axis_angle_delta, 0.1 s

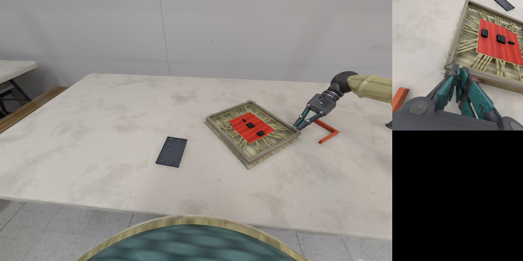R 677 -412 809, -35 53 -77, 82 57 2, 6. Base. Head 6 44. Camera 132 8 1263, 71 8 -70, 11 -99 0

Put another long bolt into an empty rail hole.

position: -0.1 0.0 -0.3; gripper: 0.0
base: 0.0 0.0 0.0
